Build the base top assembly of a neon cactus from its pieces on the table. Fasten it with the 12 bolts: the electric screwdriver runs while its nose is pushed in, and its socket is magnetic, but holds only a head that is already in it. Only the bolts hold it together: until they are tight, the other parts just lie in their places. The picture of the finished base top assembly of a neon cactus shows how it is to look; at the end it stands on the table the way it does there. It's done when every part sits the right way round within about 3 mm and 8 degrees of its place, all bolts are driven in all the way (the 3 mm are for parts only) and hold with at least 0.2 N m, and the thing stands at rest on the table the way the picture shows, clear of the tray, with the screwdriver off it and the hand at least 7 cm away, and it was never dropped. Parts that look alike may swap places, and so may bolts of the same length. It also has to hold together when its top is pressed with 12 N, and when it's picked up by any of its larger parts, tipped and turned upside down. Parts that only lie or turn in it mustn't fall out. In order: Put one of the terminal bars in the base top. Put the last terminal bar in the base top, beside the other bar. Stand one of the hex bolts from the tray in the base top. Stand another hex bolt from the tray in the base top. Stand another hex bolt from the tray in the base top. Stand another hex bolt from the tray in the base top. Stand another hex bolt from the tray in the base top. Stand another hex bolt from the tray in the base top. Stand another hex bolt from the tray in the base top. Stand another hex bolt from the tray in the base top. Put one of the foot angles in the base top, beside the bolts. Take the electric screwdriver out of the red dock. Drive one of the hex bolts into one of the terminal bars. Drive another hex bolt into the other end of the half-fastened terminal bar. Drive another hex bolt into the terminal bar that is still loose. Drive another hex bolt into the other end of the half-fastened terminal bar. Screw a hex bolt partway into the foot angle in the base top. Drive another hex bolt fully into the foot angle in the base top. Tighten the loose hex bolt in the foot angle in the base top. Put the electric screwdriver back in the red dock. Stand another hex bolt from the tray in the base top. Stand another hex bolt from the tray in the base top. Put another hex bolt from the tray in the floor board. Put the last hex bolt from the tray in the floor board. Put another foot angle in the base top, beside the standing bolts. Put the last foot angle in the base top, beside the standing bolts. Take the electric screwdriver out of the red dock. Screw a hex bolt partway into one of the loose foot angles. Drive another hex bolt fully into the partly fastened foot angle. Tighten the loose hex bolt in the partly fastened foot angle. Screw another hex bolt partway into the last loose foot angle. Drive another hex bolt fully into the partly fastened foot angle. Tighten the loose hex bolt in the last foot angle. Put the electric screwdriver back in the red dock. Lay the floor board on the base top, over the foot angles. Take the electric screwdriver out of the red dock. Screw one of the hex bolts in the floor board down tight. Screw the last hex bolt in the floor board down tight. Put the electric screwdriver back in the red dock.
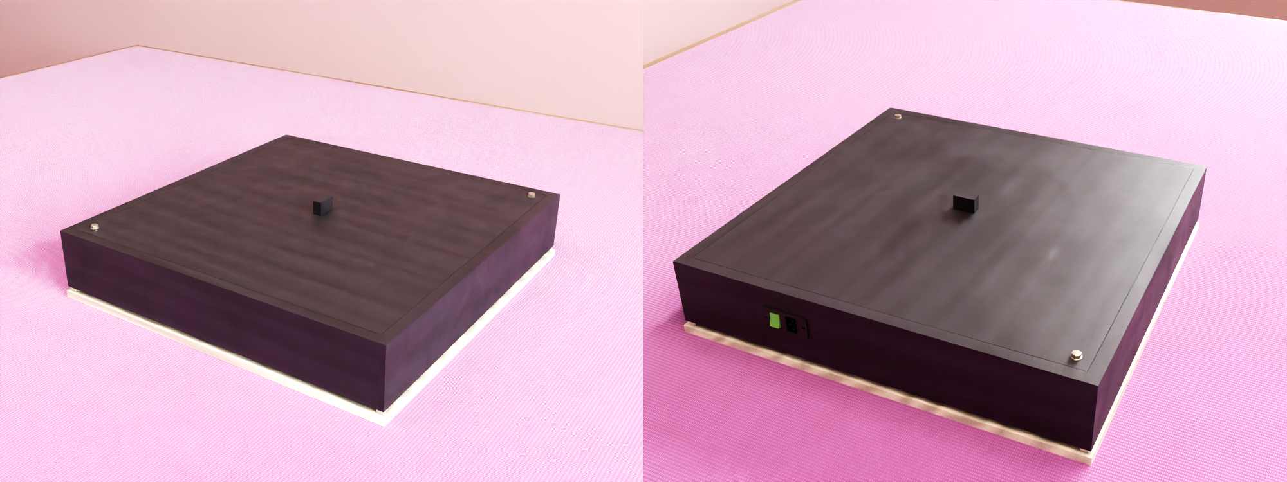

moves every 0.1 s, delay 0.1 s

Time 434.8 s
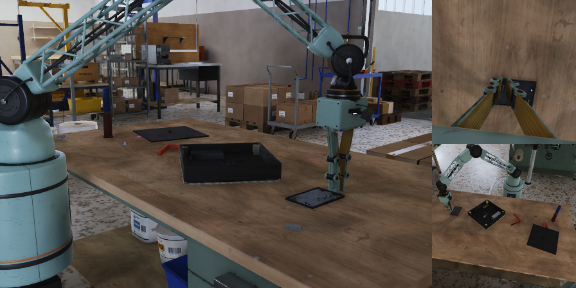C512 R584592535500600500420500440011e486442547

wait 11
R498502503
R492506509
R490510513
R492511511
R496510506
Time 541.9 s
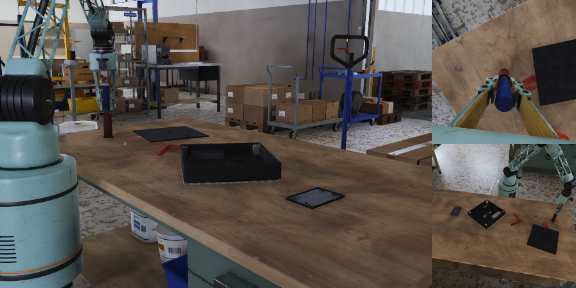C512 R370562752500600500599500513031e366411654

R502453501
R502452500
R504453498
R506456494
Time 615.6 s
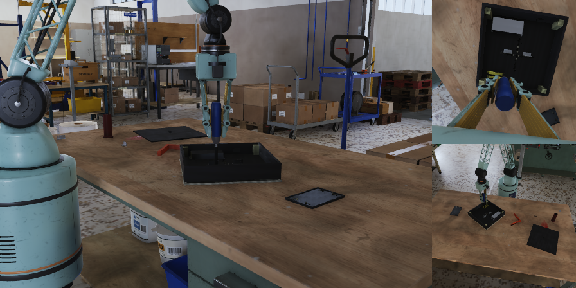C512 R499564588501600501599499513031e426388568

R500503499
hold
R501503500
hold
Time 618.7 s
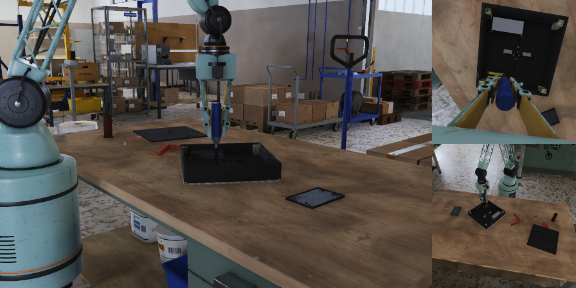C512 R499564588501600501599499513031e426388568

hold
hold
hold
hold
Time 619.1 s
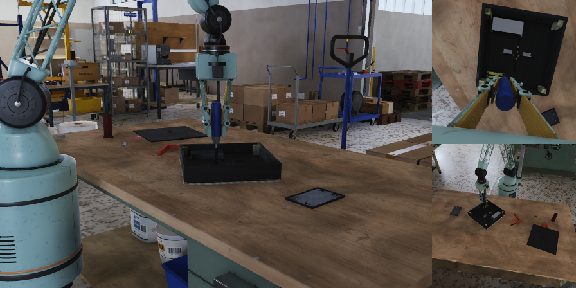C512 R499564588501600501599499513031e426388568

hold
hold
hold
hold
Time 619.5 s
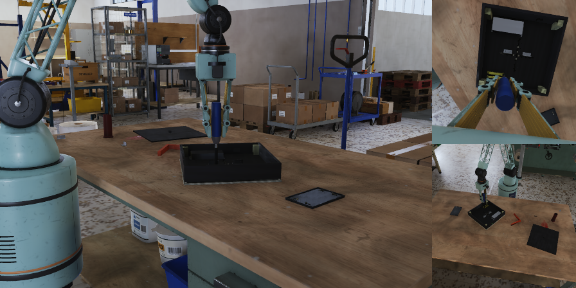C512 R499564588501600501599499513031e426388568

hold
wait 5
R500499500
R501491502
R502481507
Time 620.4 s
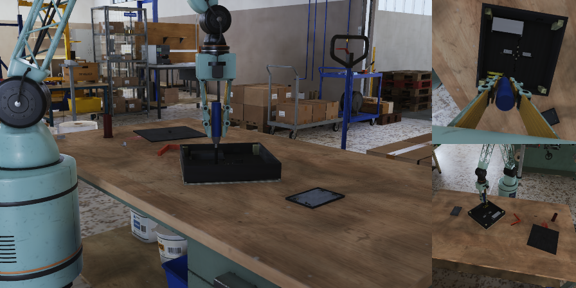C512 R499563588501600501599499512031e425387568

R506482524
R511492542501500500500
R514500551
R514499551
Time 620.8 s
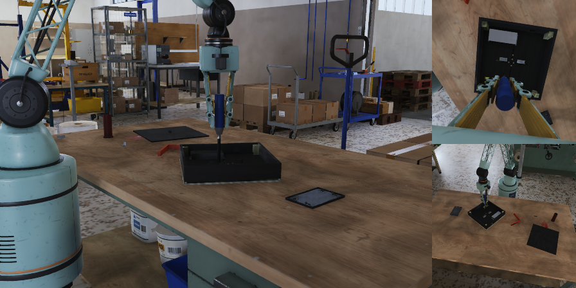C512 R503558603500600499599500512031e426389575

R511499547
R509500540503500499500
R506505526
R503511512
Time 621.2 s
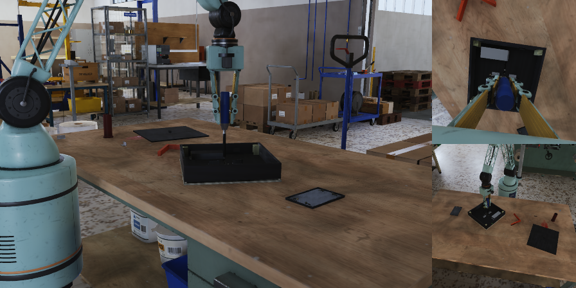C512 R507559620500600499599500513031e430392583

R501508503
hold
hold
hold
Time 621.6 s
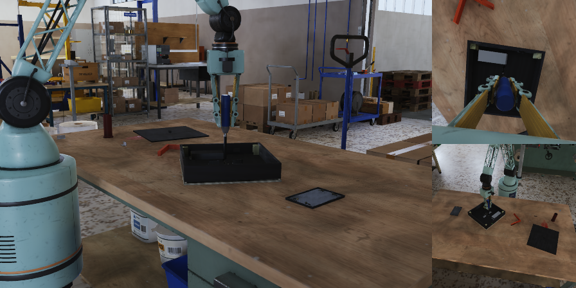C512 R507561620501600502599499512031e431393583

hold
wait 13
R500500500
R499503501
R499506502
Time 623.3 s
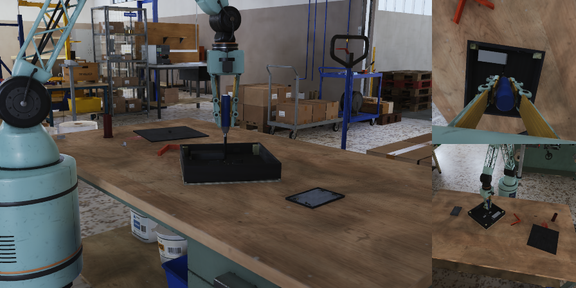C512 R507562621501600502599499512031e432393584

R499506502
R499505501
R499504500
R499506500
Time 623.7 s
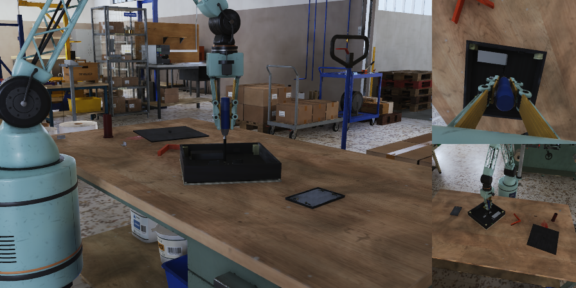C512 R507564621501600501599499512031e432393585

hold
hold
hold
R500500499
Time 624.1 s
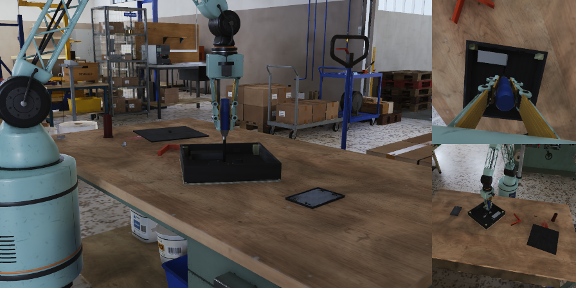C512 R507565621501600502599499513031e433394585

R500495499
R500489500
R500483500
R499480500
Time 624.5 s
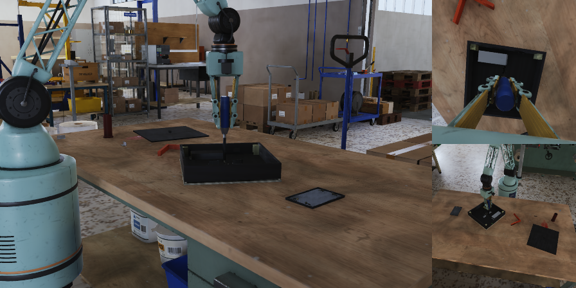C512 R507560621501600502599499512031e430392584

R499483500
R500487500
hold
hold
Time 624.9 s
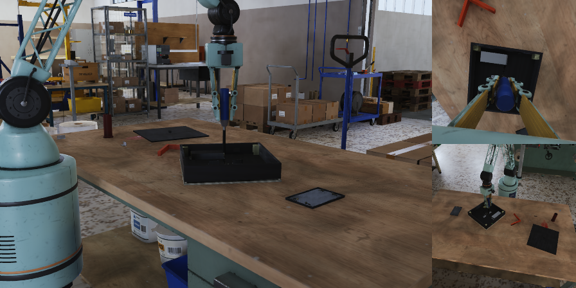C512 R506555621501600502599499512031e427390582

hold
hold
hold
hold
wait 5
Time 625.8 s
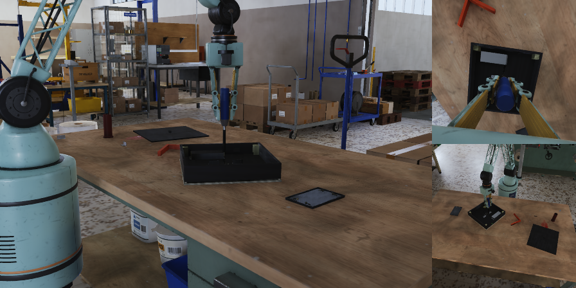C512 R506555621501600502599499512031e427390582

hold
R500499499
R496498494
R490498487
R482498476
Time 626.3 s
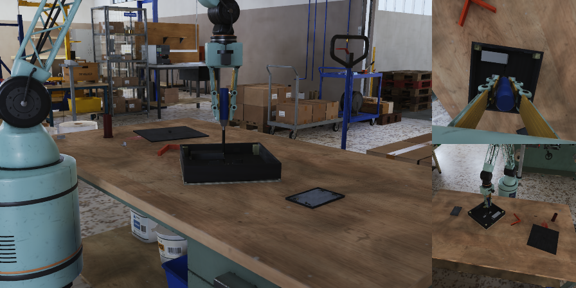C512 R504555618501600502599499513031e426389581

R476499466
R472498460
R471498458
R470499459
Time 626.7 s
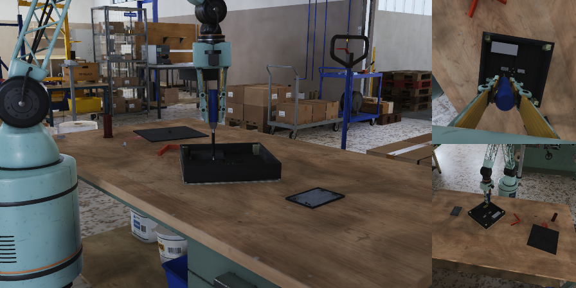C512 R493555602502600503599498513031e416384571

R470500460
R474502465
R479505472
R488509484
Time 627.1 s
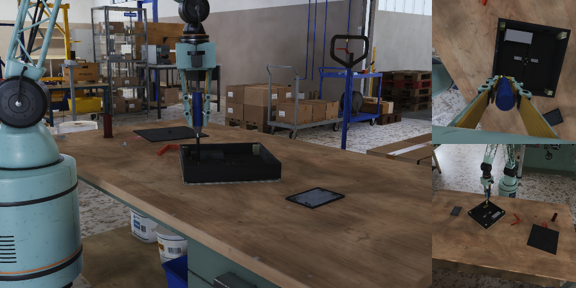C512 R482556587502600504599498512031e408381564

R496512494
R500510500
hold
hold
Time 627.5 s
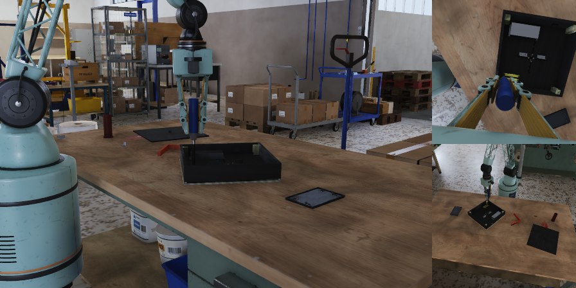C512 R481560586500600501599499512031e411382565

hold
hold
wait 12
R502500499
R503500499
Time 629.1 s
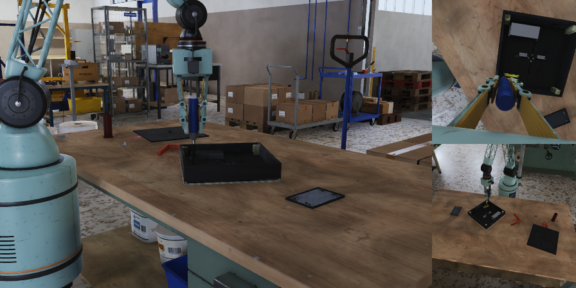C512 R481560586501600502599499512031e411382565

R502500499
R500500499
hold
hold
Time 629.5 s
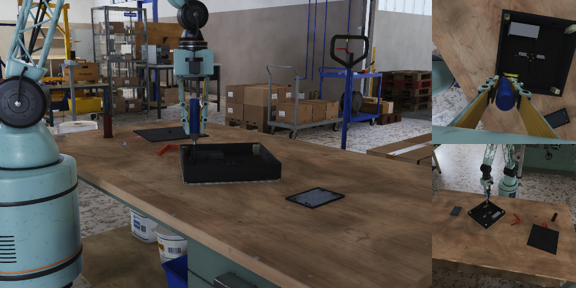C512 R482561585501600502599499513031e412382565

hold
hold
hold
hold
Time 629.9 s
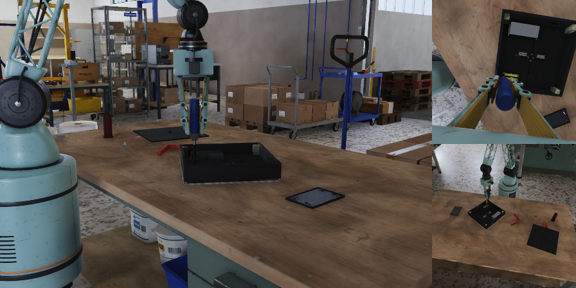C512 R482561585501600502599499512031e412382565

hold
R500501500
R500503499
R500504499
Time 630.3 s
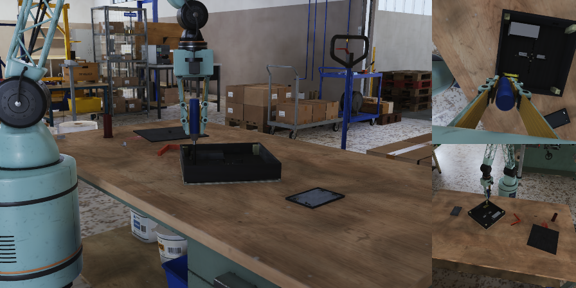C512 R482561585501600502599499512031e413382565

R500503499
hold
R500500500
hold
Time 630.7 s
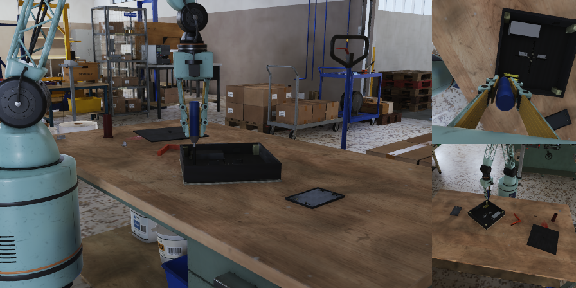C512 R482562585501600502599499512031e414383565

hold
hold
hold
hold
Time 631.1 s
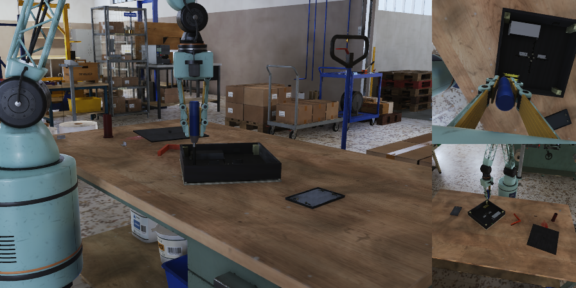C512 R481562585501600502599499512031e414383565

hold
hold
R500500500
hold
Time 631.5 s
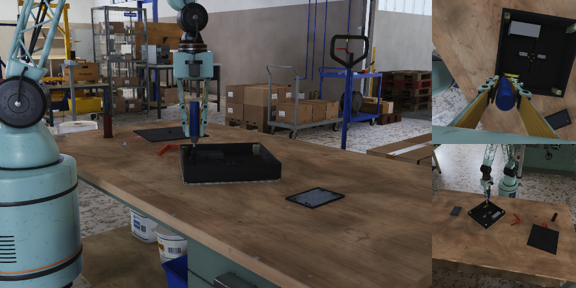C512 R482562585501600502599499512031e414383565

hold
hold
hold
hold
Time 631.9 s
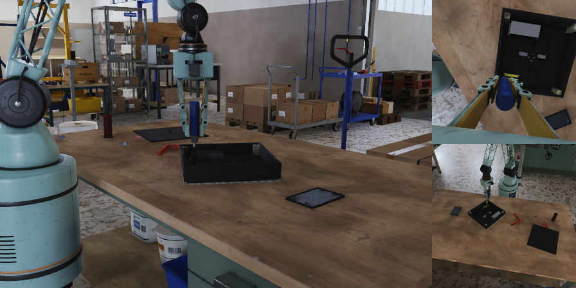C512 R482562585501600502599499512031e414383565

hold
R500501500
R501502500
R501503500
R500504499
R500504499
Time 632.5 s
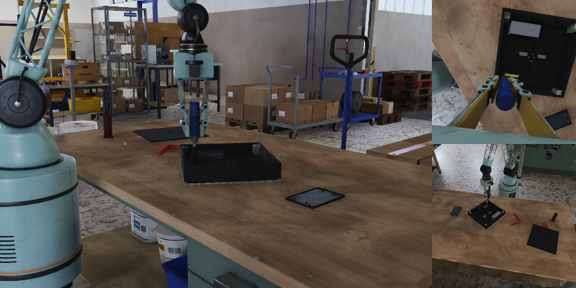C512 R482563585500600502599500513031e415383565

hold
hold
hold
R500503500
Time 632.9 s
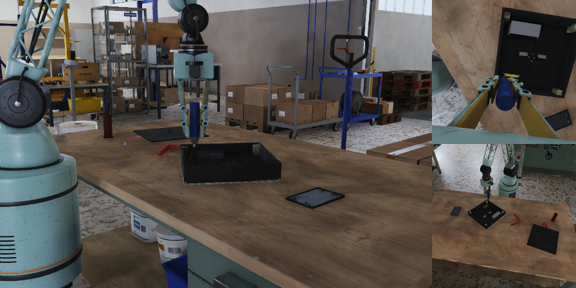C512 R482563585500600502599500512031e415383565

hold
hold
hold
R500503500
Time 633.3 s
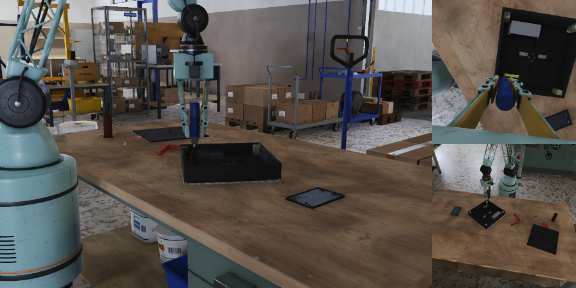C512 R482563585500600502599499513031e415383565

hold
hold
R501503499
hold
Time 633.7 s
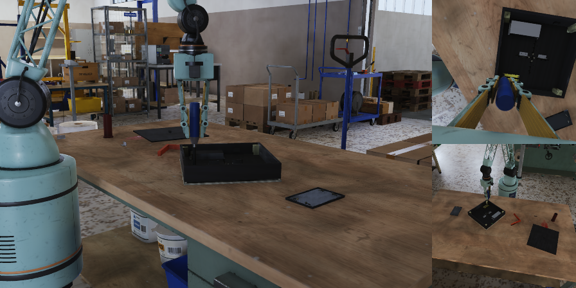C512 R482563585500600502599499513031e415383565

hold
hold
hold
hold
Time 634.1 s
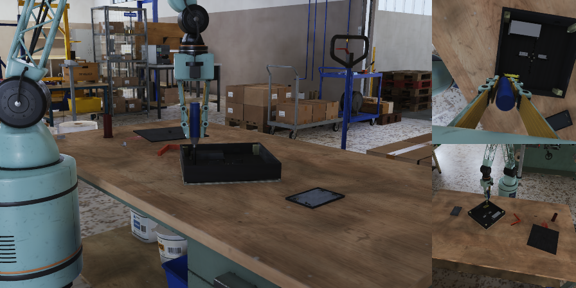C512 R482564585500600502599499512031e415383565

hold
hold
hold
R500503500
